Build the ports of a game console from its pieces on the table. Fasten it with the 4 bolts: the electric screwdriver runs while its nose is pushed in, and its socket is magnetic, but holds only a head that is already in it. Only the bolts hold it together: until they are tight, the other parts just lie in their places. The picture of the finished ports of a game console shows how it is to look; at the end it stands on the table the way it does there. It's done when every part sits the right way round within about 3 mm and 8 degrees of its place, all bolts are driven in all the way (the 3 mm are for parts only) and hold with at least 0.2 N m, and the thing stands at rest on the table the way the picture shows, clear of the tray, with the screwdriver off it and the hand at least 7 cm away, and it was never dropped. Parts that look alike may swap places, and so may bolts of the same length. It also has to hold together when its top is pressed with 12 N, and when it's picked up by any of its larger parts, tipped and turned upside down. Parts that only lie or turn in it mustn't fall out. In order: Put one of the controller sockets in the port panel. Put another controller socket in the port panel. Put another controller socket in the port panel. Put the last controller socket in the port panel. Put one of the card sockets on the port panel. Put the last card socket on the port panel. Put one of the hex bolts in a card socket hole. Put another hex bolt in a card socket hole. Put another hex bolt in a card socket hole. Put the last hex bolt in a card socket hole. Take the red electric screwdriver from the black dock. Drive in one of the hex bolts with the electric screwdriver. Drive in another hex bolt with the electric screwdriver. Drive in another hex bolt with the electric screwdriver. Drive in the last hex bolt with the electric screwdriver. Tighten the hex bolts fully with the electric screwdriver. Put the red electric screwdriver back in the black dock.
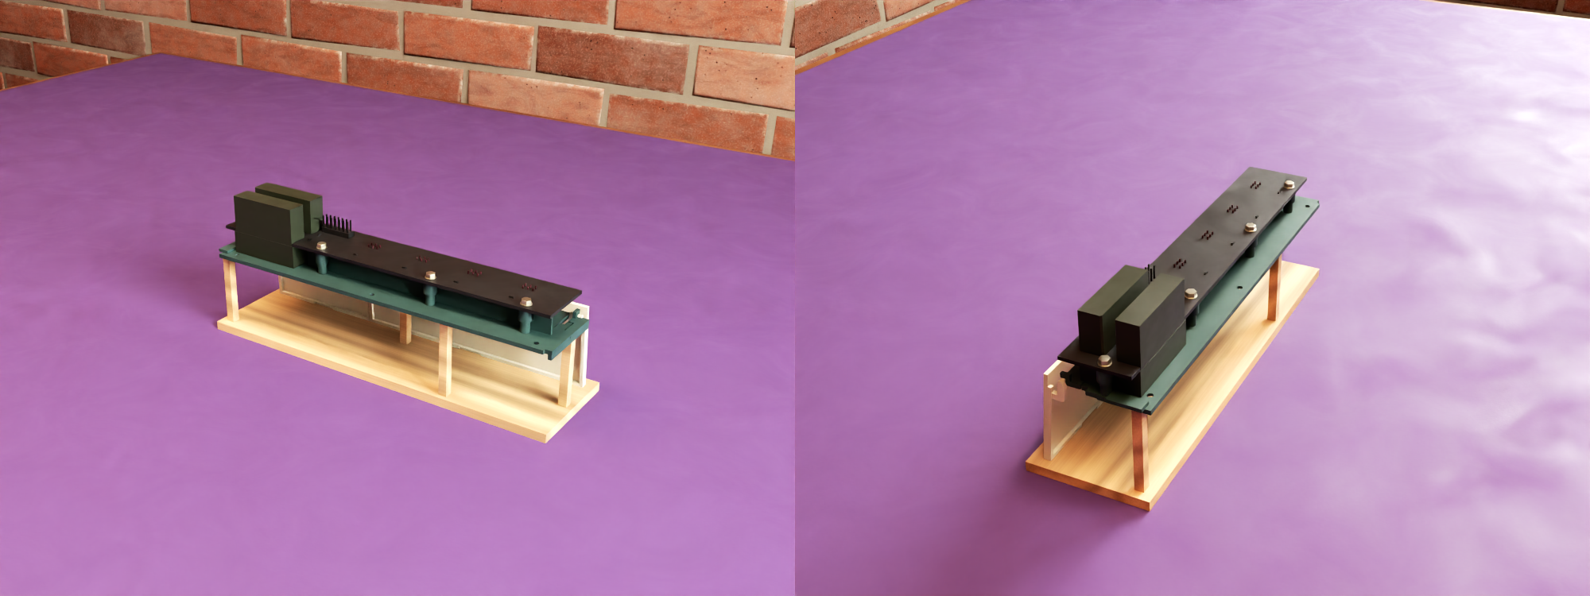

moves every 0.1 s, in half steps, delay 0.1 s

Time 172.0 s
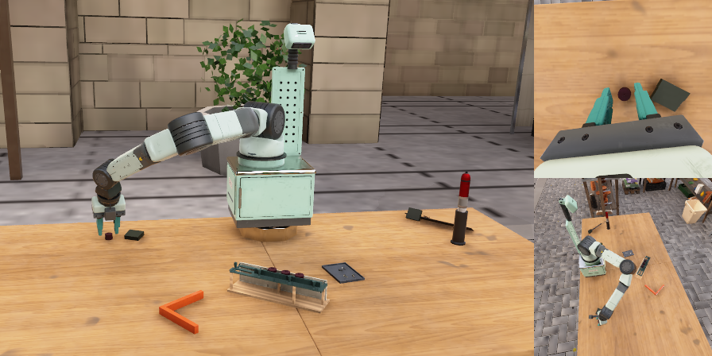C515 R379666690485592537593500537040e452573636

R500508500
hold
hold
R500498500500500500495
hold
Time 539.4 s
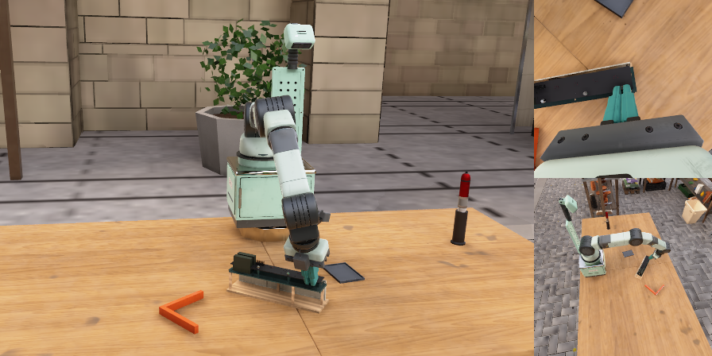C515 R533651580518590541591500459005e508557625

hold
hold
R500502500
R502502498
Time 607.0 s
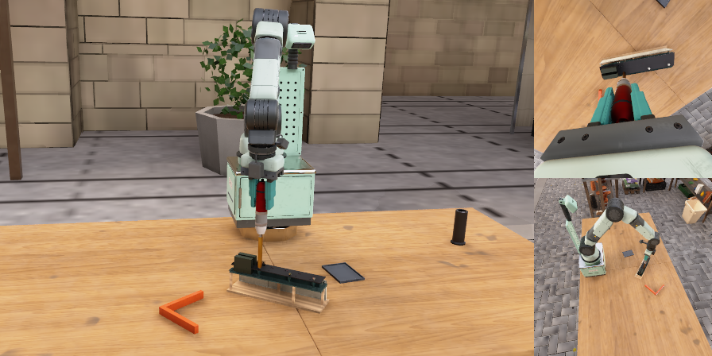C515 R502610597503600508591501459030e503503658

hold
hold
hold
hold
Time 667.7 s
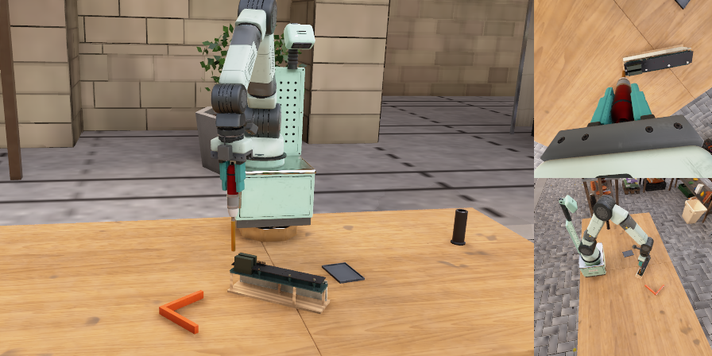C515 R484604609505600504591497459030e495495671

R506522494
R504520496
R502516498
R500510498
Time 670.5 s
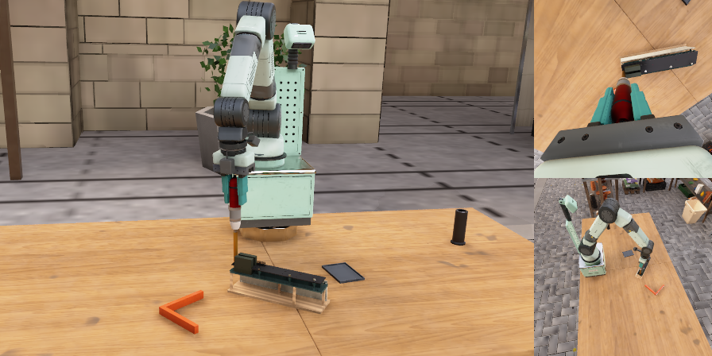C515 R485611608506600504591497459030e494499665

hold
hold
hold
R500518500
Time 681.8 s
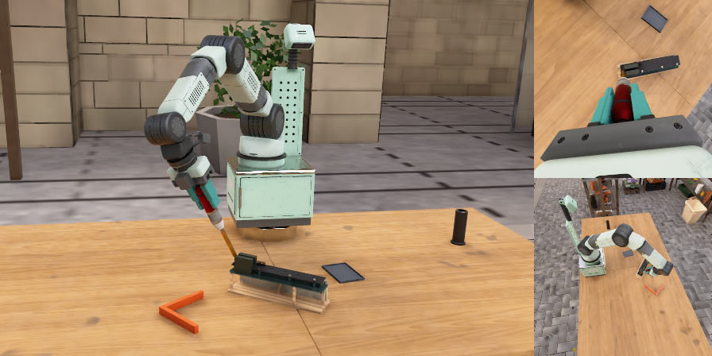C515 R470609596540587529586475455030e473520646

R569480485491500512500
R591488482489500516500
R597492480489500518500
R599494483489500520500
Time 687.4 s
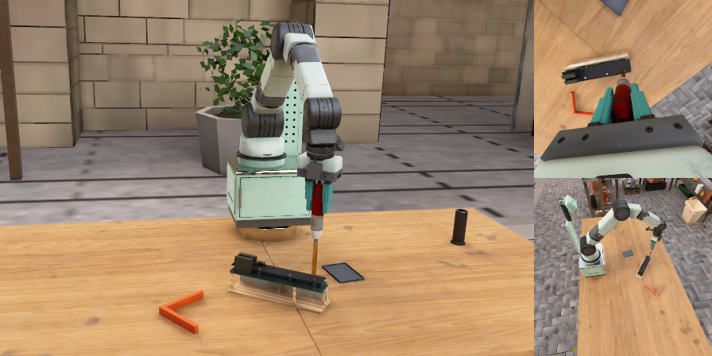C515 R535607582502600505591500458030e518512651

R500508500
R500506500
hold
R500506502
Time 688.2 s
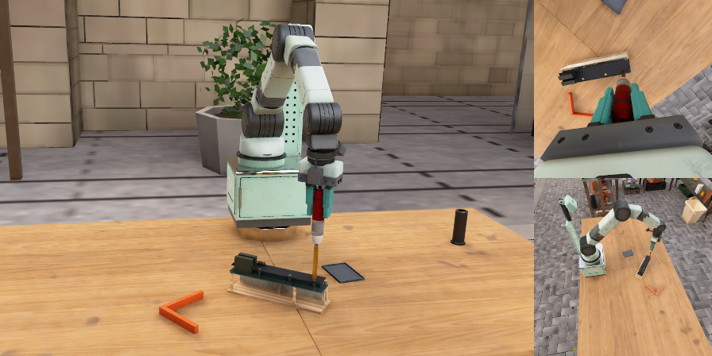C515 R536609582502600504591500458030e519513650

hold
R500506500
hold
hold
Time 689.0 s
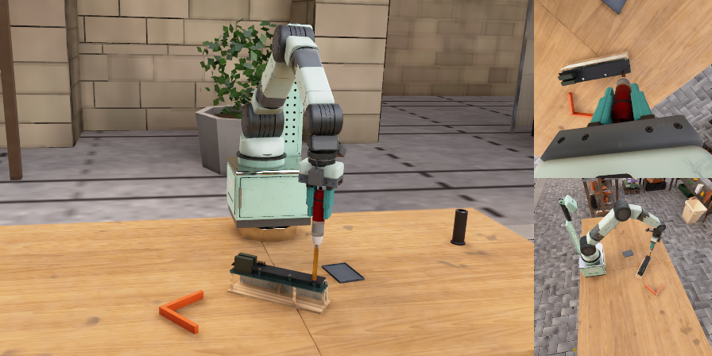C515 R536610582501600504591501458030e519513650

hold
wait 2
R500510502
R500514502
R500516500
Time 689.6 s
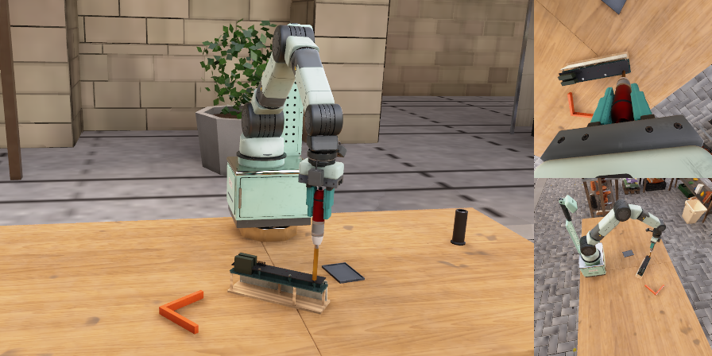C515 R536610582501600504591501458030e519513650

R500518500
R500518500
R500520502
hold
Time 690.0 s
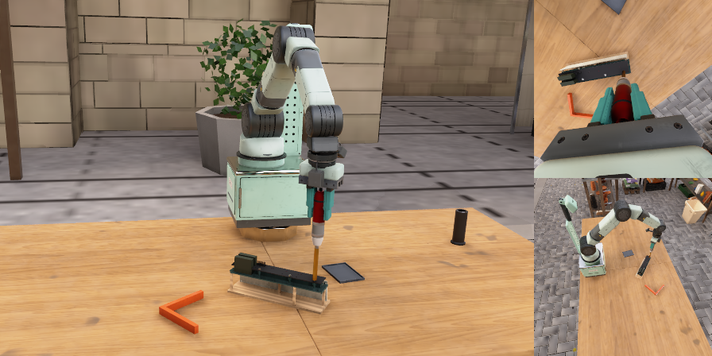C515 R536611582501600505591501458030e519514649

R500522502
hold
hold
R498522502
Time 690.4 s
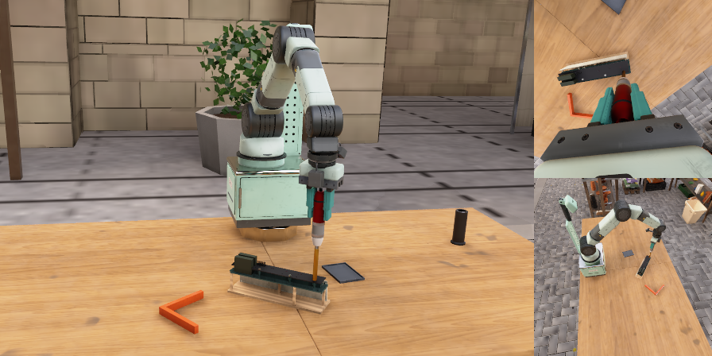C515 R536611582501600505591501458030e519514649

hold
hold
R500522502
hold
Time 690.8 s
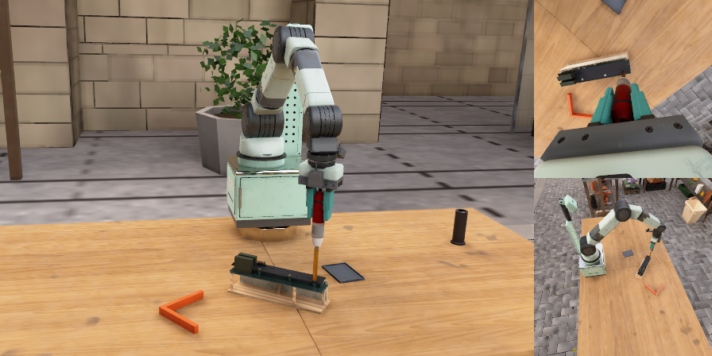C515 R536611582502600505591500458030e519514649

R500522502
hold
R500524502
hold
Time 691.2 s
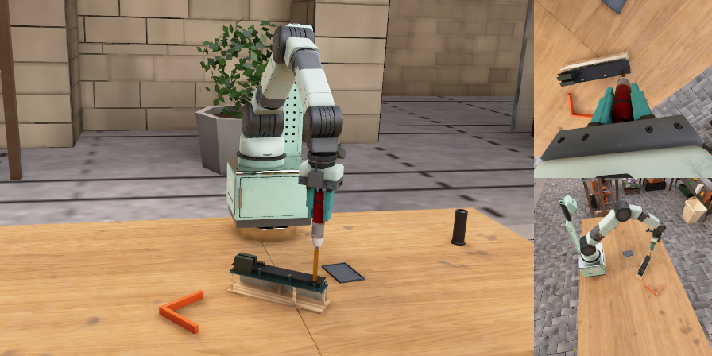C515 R536611582502600505591501458030e519514649

hold
hold
hold
hold
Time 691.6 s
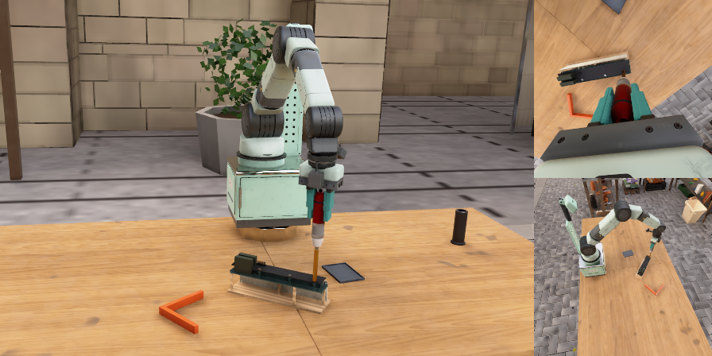C515 R536611582501600505591501458030e519514649

hold
hold
hold
hold
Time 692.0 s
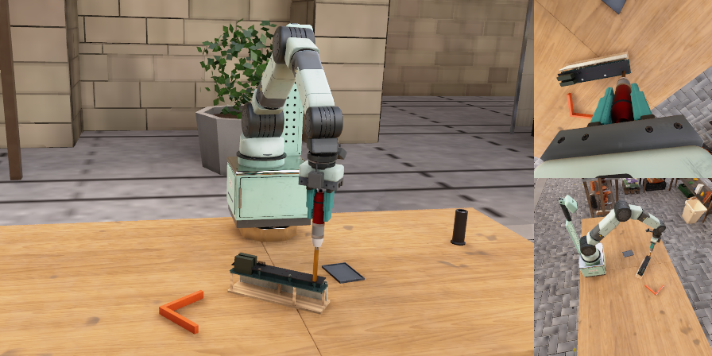C515 R536611582501600505591501458030e519514649

hold
hold
hold
hold
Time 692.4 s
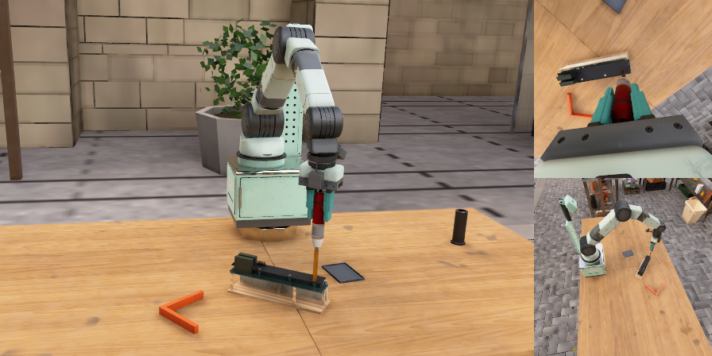C515 R536612582501600505591501459030e519514649

Re510508496
hold
hold
R500522502
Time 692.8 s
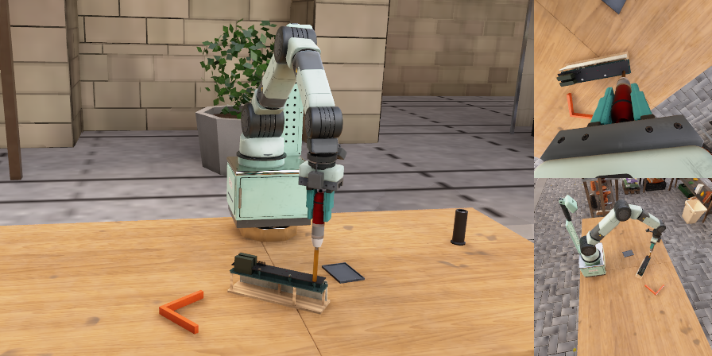C515 R536612582501600505591501458030e521514649

hold
hold
hold
R500524502
hold
R500522502
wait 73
R498520502
R498516502
R498512502
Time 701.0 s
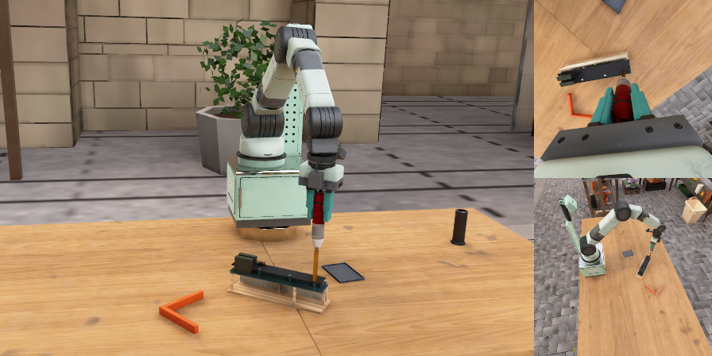C515 R536612582502600505591500458030e520514649

R496506500500500498500
R488500499500500492500
R480496497501500486500
R470500497501500480500
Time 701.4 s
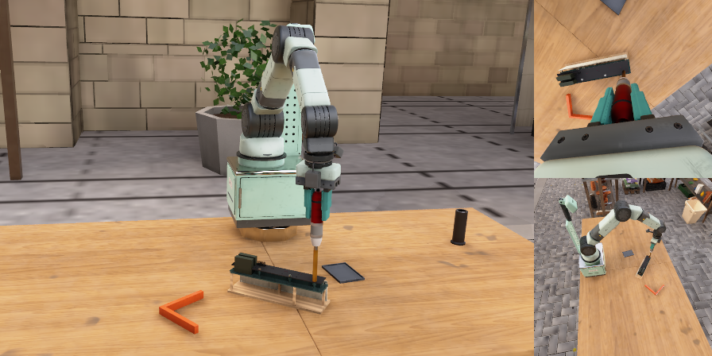C515 R534611582506600505591497458030e519514649

R464504496501500476500
R460506496503500472500
R462508494503500472500
R462512496503500472500
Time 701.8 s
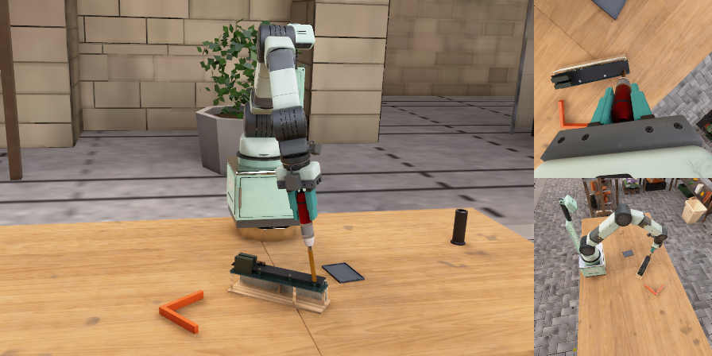C515 R527611581524597507589481458030e508513647

R464512496503500472500
R464512496501500474500
R470506497501500480500
R476494499501500486500
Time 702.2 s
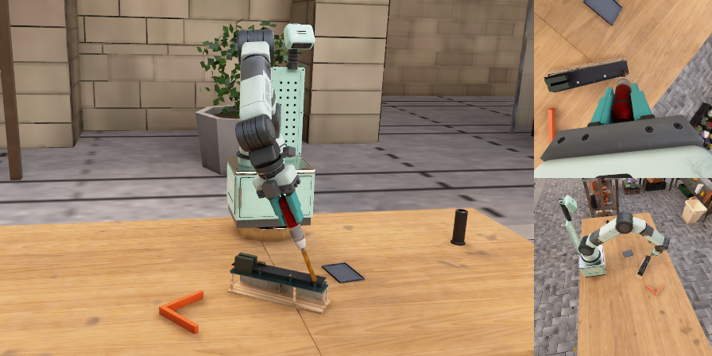C515 R519613580543590509584464458030e493517644

R478480501
R476470509500500504500
R475466519499500514500
R475470531499500522500
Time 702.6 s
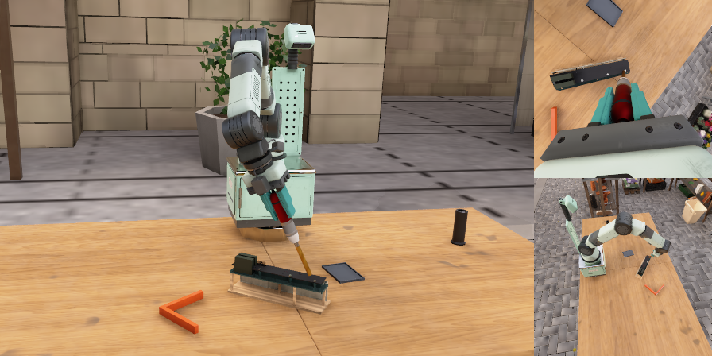C515 R514609582541591509584466458030e492514647

R474476539497500530500
R472480545496500536500
R474482547498498536500
R476482543498498534500
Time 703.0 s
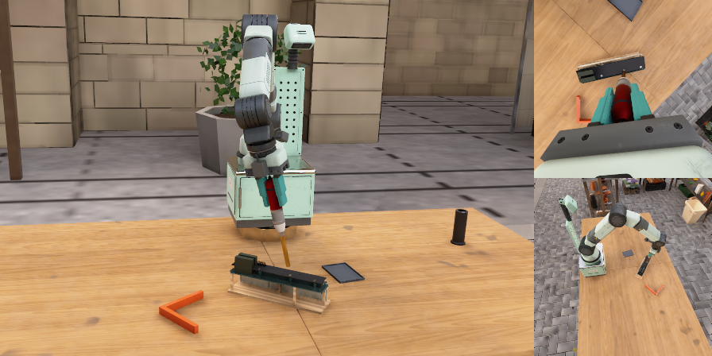C515 R509605589522597507589482459030e497507654

R478484535497500530500
R485490523497500522500
R489494516499500514500
R494496508
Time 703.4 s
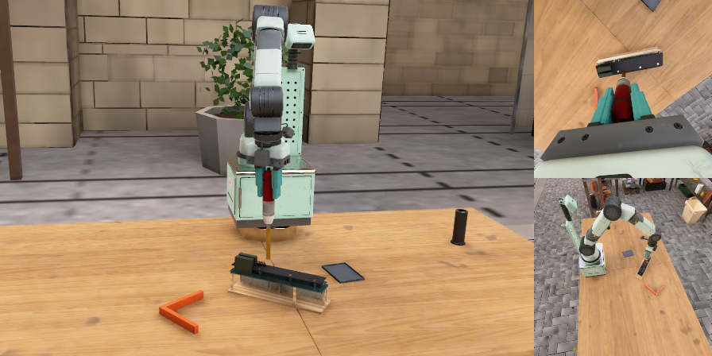C515 R506603596504600505591499459030e503501661

hold
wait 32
R500500500
R498502500
R492508502
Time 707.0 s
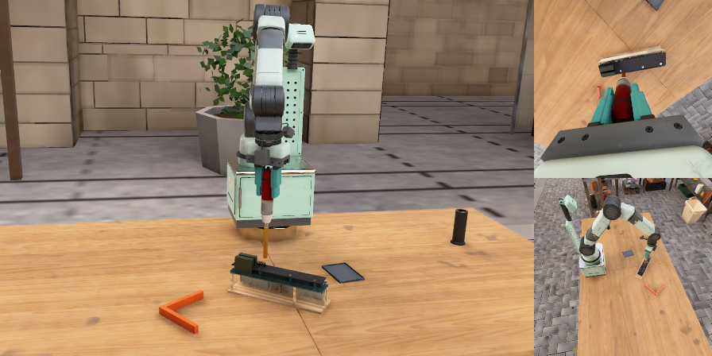C515 R505602596502600505591500459030e504500662

R486516503
R484522505
R488524503
R494524504
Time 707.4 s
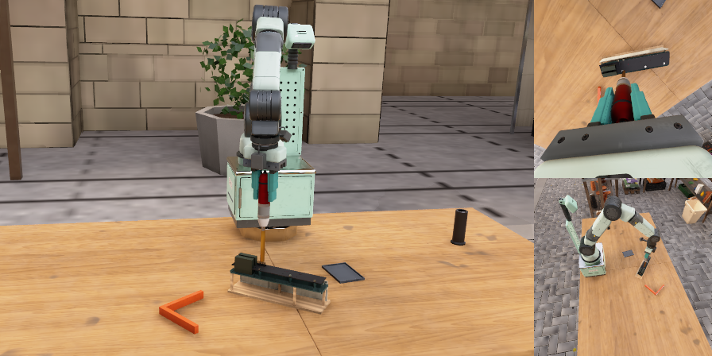C515 R503605597502600505591500459030e503501661

R498520502
R500512498
R500508498
hold
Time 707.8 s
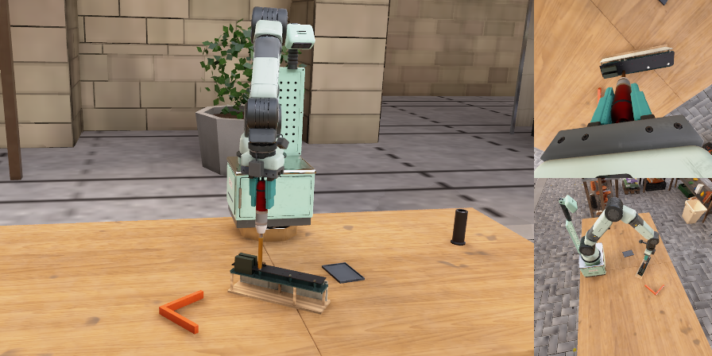C515 R502610597502600505591500459030e503502659

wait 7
R500506500
R500512500
R500514500
R500514502
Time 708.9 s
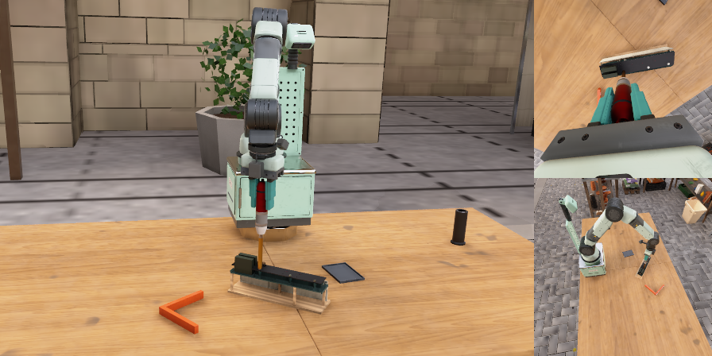C515 R502610597502600506591500459030e503503659

R500514502
R500514502
R500514502
R500518502
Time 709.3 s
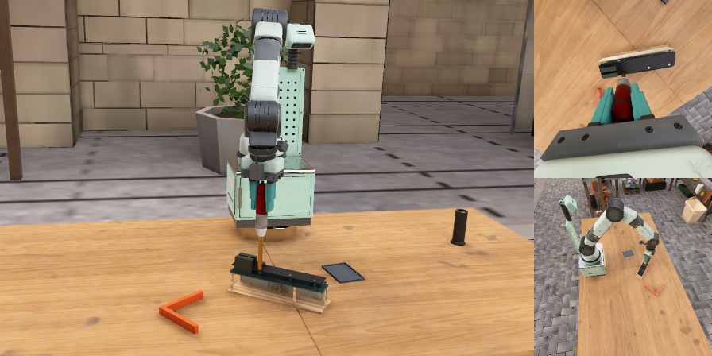C515 R502611597502600505592500460030e503503658

hold
hold
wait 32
R502514502
R502510502
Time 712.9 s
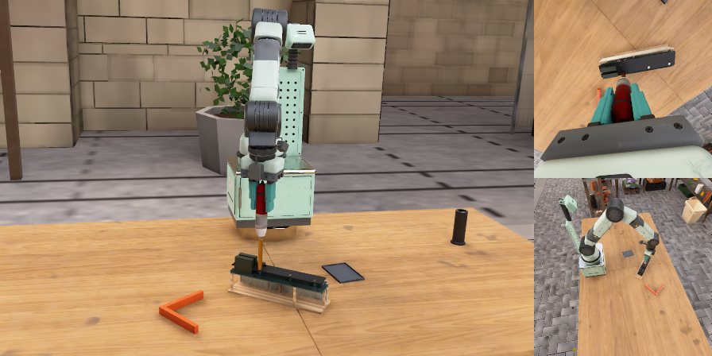C515 R502611597502600505591500459030e503503658

R504506500502500502500
R510502496504500506500
R518498493505500512500
R526500491507500516500
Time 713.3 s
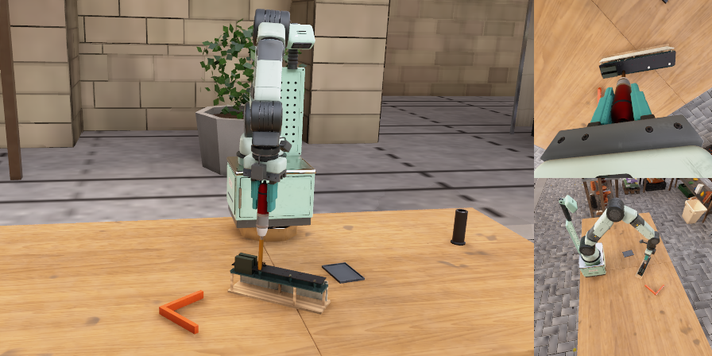C515 R503611596499600507591504459030e504504658

R533504487509500522500
R537508486511500525500
R539512486511500525500
R539514486511500525500
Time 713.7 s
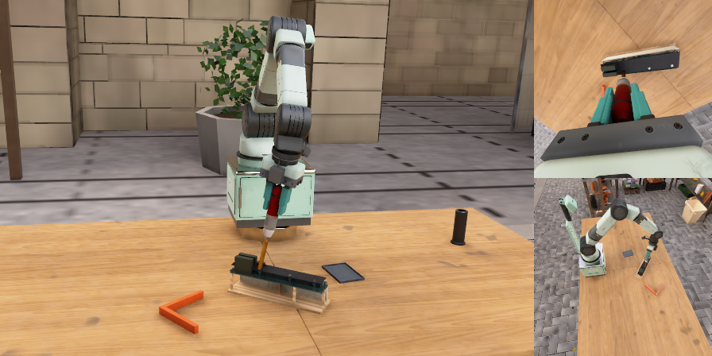C515 R511612593480597515589524460030e517510652

R539516486513500527500
R533512487511500523500
R527506489509500516500
R520492493506500510500
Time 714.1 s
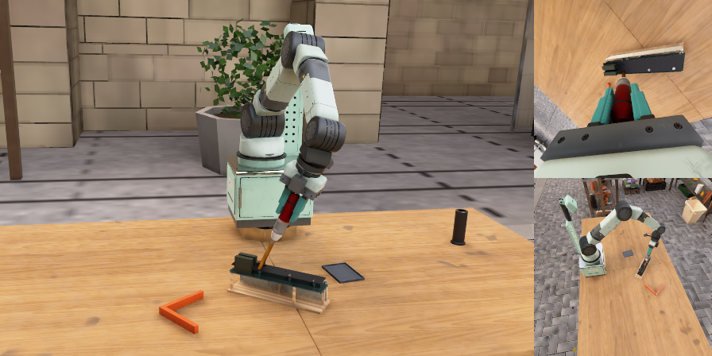C515 R517614590465591521583541463030e526518648

R516476495504502506500
R514464493500500500500
R512458491496500494500
R510462492493500486500
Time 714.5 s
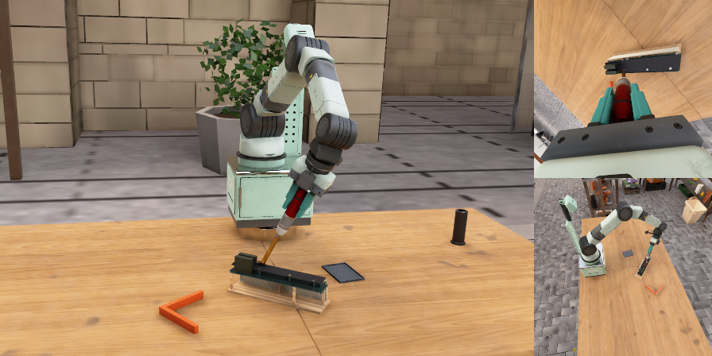C515 R521609589463590523582543464030e529520647

R512468495489500477500
R512480499487500471500
R512486499486500465500
R510490498486500465500
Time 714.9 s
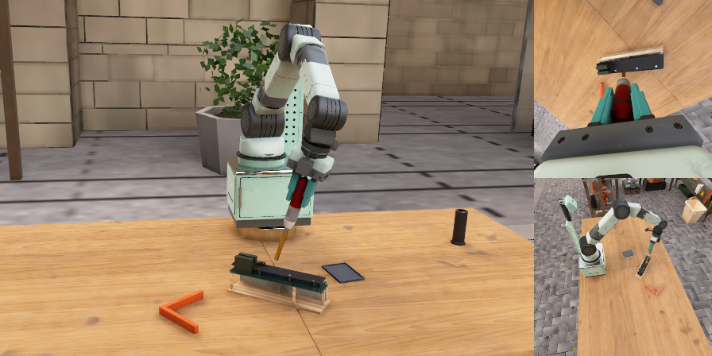C515 R523603588479596516588526461030e523513651

R508490498487500469500
R506492500491500478500
R504494500493500484500
R502496500494500490500
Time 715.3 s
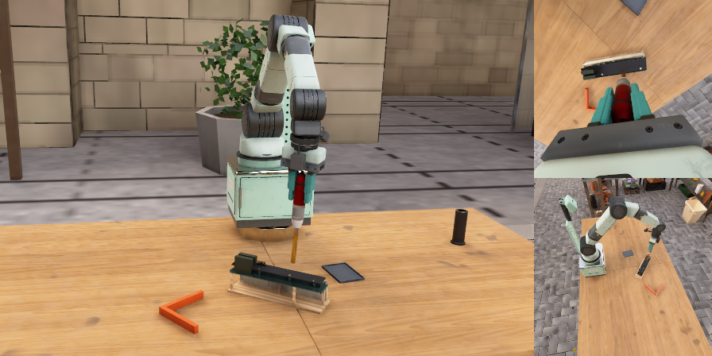C515 R525602588499600508591504459030e515507655

hold
hold
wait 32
R498502500
R494506502
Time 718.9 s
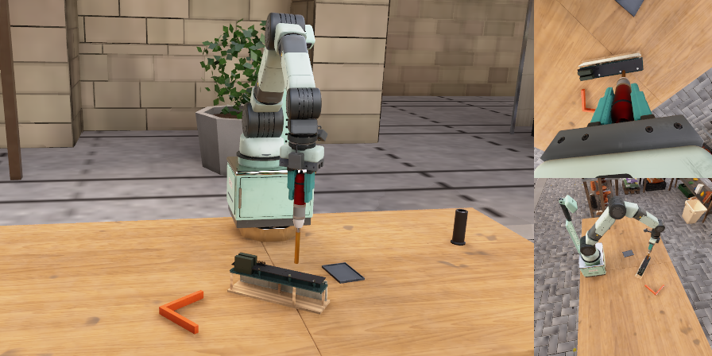C515 R525602588502600506591501459030e513506656

R490512502
R484518499
R484524497
R488526499
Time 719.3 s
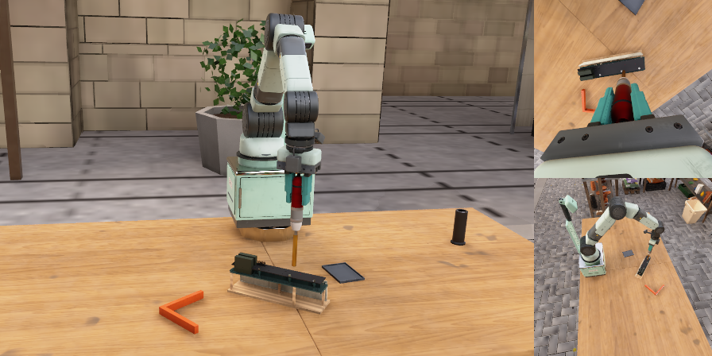C515 R523604588502600506591501459030e513506655

R494522502
R496516500
R498510500
hold
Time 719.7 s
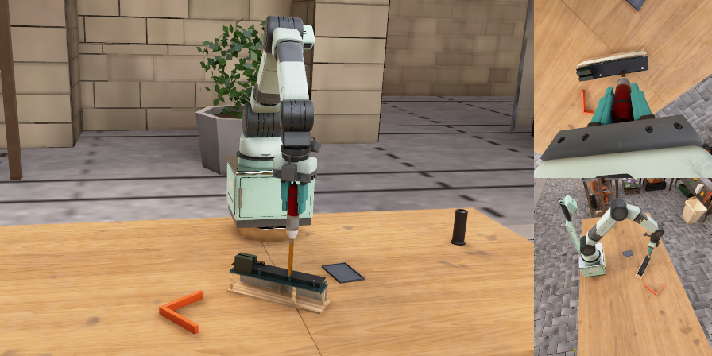C515 R521609588502600506591501459030e512508654

R500502500
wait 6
R500502500
R500508500
R500512500
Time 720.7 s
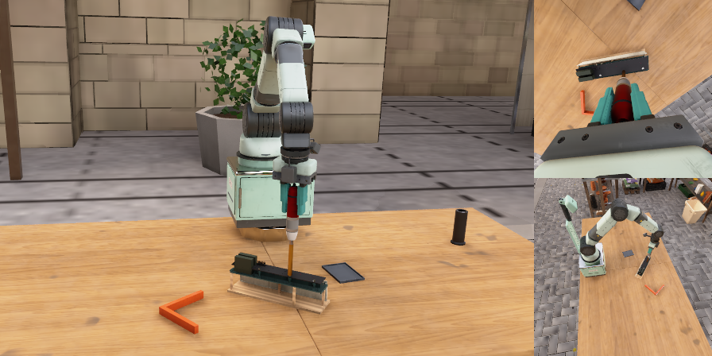C515 R521610588502600506591501459030e512508653

R500514500
R500514500
R500516500
R500514500
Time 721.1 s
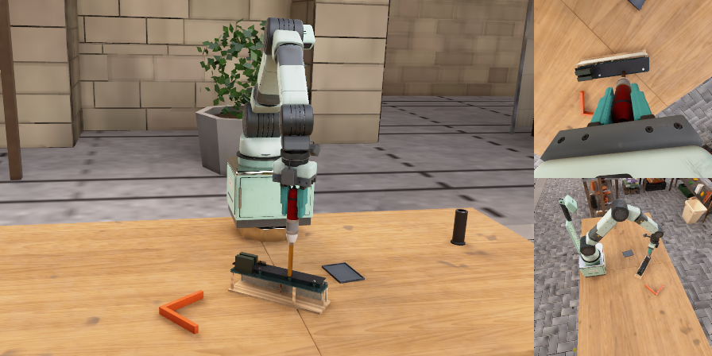C515 R521611588502600506592501460030e512509652

R500516500
R500518500
hold
hold
hold
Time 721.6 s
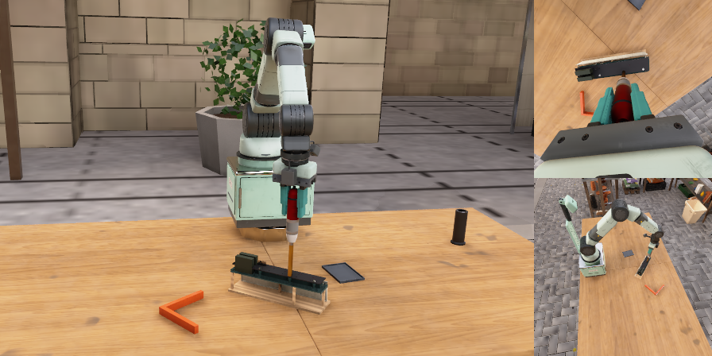C515 R521611588502600507591501459030e512509652

hold
hold
hold
hold
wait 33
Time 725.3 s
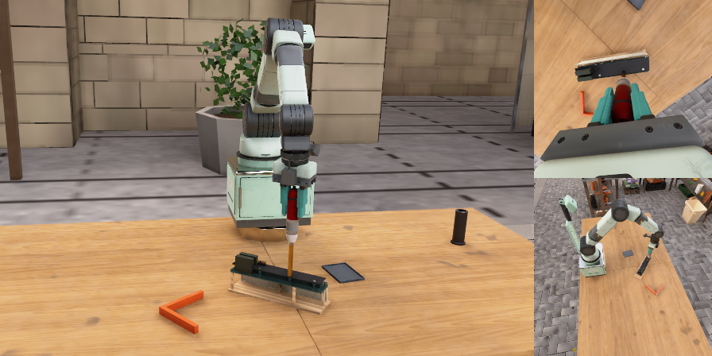C515 R521611588502600507591501459030e512509652

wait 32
R500516502
R500514504
R498510504
R498504506498500500500
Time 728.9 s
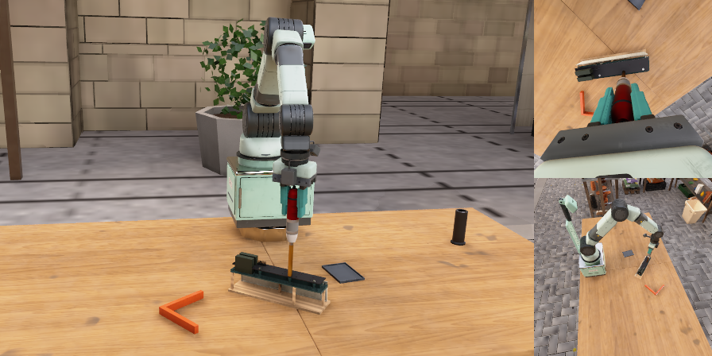C515 R521611588502600506591501459030e512509653

R494500510494500496500
R487498515490500494500
R483500523484500489500
R481502531481502487500
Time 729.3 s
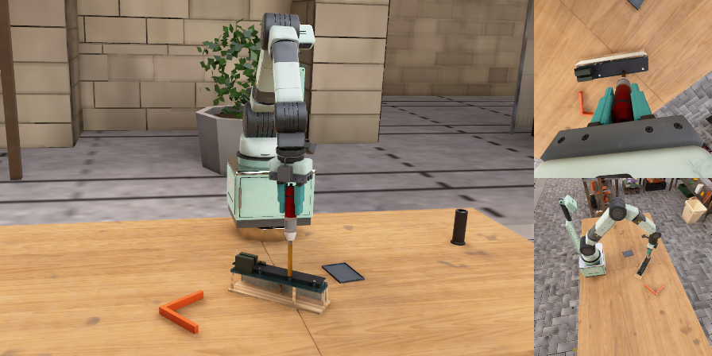C515 R519611590506600500591495460030e510506656

R476504533479500485500
R477506531479500485500
R475510531479500485500
R477510531479500485500
